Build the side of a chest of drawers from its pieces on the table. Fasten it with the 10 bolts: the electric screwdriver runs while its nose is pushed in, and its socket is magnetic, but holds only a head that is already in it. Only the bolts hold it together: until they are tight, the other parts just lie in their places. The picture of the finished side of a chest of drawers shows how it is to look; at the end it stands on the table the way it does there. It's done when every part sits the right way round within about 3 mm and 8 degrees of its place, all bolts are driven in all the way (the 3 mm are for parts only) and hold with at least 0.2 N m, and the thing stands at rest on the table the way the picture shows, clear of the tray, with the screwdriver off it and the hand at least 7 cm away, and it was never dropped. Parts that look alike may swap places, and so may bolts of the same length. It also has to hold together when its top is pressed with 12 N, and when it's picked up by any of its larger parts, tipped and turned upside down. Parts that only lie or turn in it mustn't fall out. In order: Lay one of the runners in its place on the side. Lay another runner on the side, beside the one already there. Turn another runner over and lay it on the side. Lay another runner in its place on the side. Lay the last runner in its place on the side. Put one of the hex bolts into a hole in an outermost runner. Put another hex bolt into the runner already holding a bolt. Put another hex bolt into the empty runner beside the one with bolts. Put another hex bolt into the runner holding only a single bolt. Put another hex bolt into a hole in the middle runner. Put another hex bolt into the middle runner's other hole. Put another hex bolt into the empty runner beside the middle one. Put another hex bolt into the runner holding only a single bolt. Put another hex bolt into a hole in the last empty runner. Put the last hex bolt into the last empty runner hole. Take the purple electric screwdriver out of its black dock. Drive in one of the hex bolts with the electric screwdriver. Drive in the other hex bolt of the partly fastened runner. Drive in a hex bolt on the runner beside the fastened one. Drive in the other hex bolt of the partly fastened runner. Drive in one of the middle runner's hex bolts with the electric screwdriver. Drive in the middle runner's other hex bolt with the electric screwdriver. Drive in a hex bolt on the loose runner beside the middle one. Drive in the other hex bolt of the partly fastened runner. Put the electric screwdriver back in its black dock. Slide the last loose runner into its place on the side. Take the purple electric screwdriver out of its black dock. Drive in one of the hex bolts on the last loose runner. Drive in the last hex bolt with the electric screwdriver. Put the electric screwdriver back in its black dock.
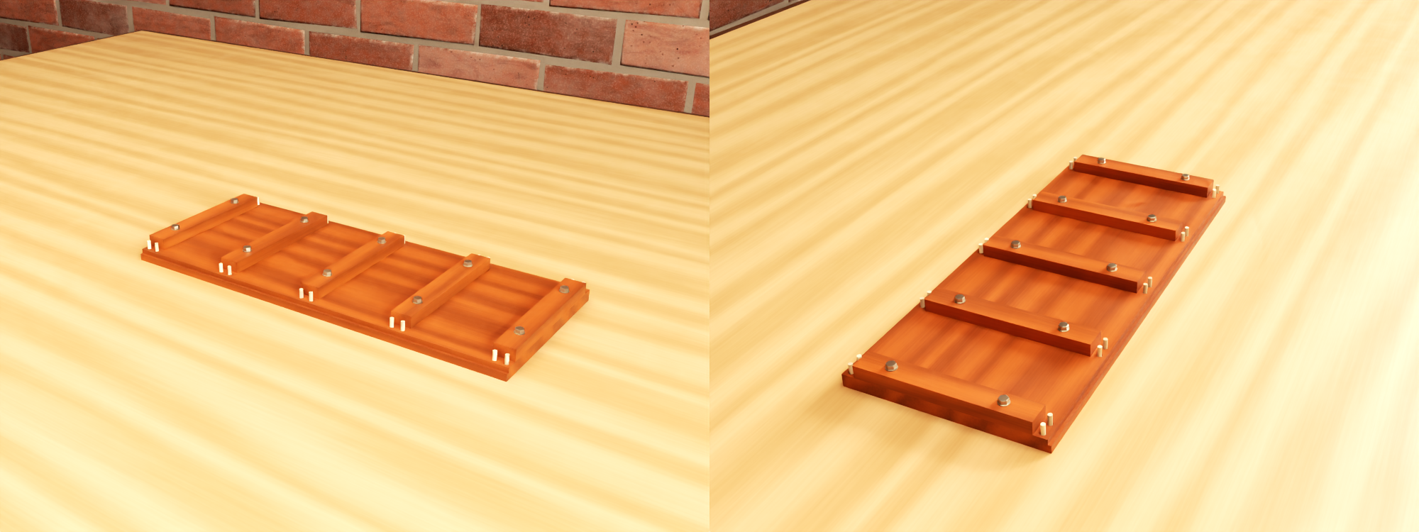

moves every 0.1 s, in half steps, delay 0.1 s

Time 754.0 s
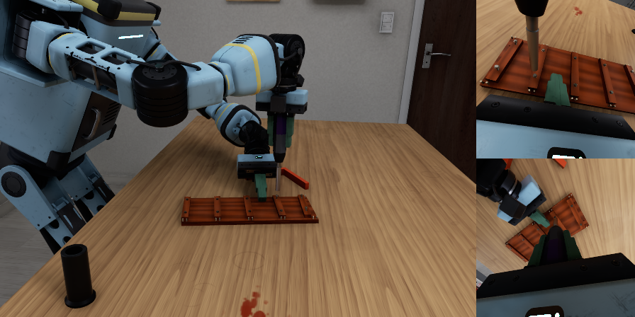C519 R527568478501600500595500467029e468529430 L518603474506550413400501493000e476563588

hold
hold
hold
R502500500
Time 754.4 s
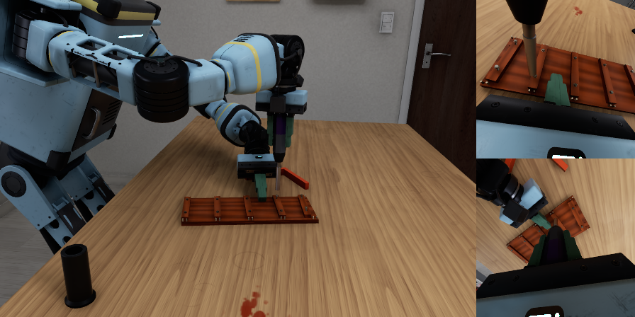C519 R527569478500600501595500467029e468528430 L518603474506550413400501493000e476563587

hold
hold
hold
hold
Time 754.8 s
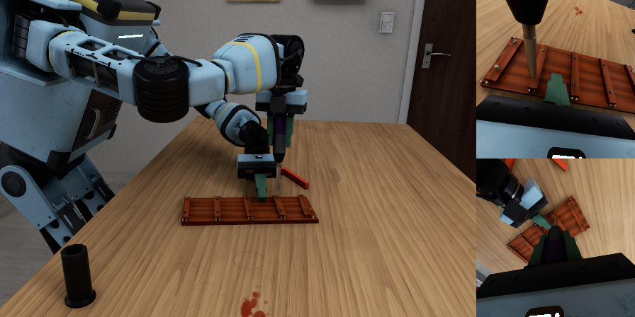C519 R527569478500600501595500467029e468528430 L518603474506550413400501493000e476563587

hold
hold
hold
hold
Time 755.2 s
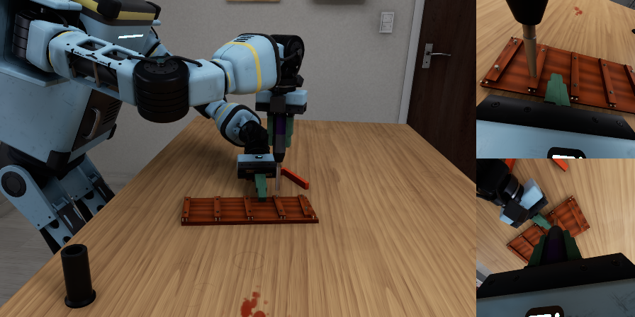C519 R527569478500600501595500467029e468528430 L518603474506550413400501493000e476563587

hold
hold
hold
hold
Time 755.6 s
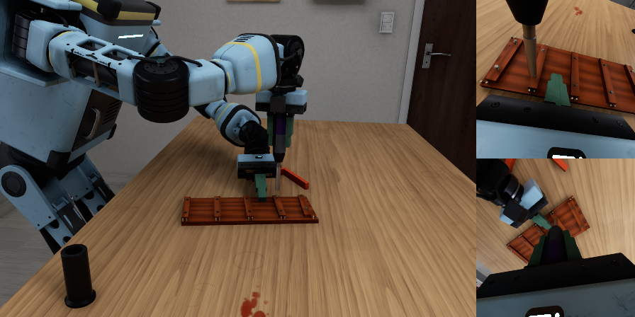C519 R527569478500600501595500467029e468528430 L518603474506550413400501493000e476563587

hold
hold
hold
hold
